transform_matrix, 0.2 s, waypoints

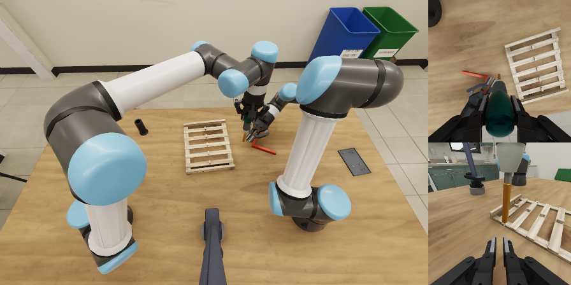R 425 -208 73, -65 65 -40, 71 71 0, 11. L 399 -164 267, -1 1 -100, 21 98 0, 37. Camera -91 -2 850, 53 -2 -85, -3 -100 0
right matrix: -0.281 0.706 -0.650 0.425 0.282 0.708 0.648 -0.208 0.918 -0.001 -0.398 0.073; gripper: 0.011
left matrix: -0.977 0.211 -0.015 0.399 0.211 0.977 0.006 -0.164 0.015 0.003 -1.000 0.267; gripper: 0.037

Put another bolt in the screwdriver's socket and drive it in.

right matrix: -0.324 0.675 -0.663 0.424 0.293 0.738 0.608 -0.229 0.899 0.002 -0.437 0.075; gripper: 0.014
left matrix: -0.965 0.262 -0.014 0.402 0.262 0.965 0.007 -0.132 0.016 0.003 -1.000 0.268; gripper: 0.027
